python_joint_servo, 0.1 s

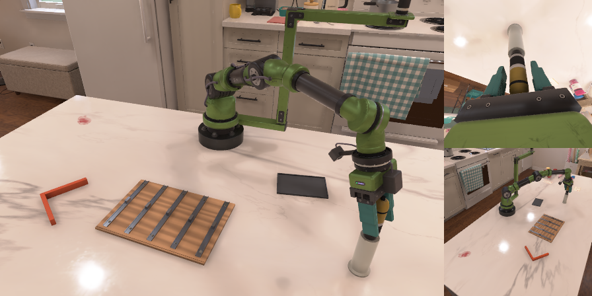R joints -43 60 11 34 -28 79 -34, 447 492 154, 17 29 -94, -87 50 -1, 52. Camera 988 351 632, -79 -28 -54, -33 95 -1
arm.servo_j([-0.752, 1.040, 0.191, 0.598, -0.494, 1.384, -0.598])
arm.gripper.move(0.052)

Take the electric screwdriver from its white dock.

arm.servo_j([-0.750, 1.046, 0.192, 0.587, -0.494, 1.396, -0.605])
arm.gripper.move(0.012)
